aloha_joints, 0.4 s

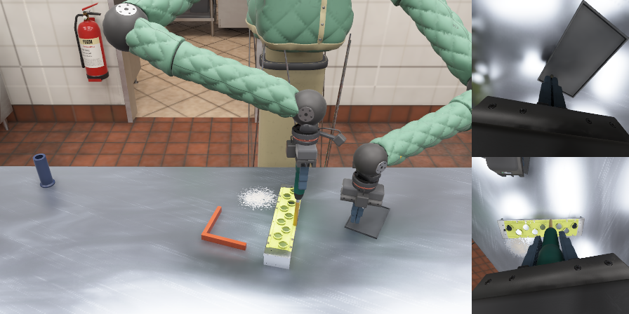R joints 80 34 -103 106 -108 73 -14, 719 -62 194, 7 0 -100, 100 -1 7, 34. L joints 46 36 -74 99 54 -82 46, 687 112 32, 0 -3 -100, 23 97 -3, 2. Torso joints 848. Base. Camera 1618 -222 877, -83 -1 -56, -1 100 0
[0.798, 0.628, -1.298, 1.728, 0.949, -1.429, 0.811, 0.02, 1.401, 0.592, -1.801, 1.848, -1.887, 1.278, -0.241, 0.31, 0.848, 0.000, 0.000, 0.000]

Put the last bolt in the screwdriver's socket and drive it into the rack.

[0.720, 0.637, -1.153, 1.761, 1.003, -1.380, 1.209, 0.00, 1.394, 0.594, -1.857, 1.982, -2.170, 1.304, -0.033, 0.00, 0.848, 0.000, 0.000, 0.000]
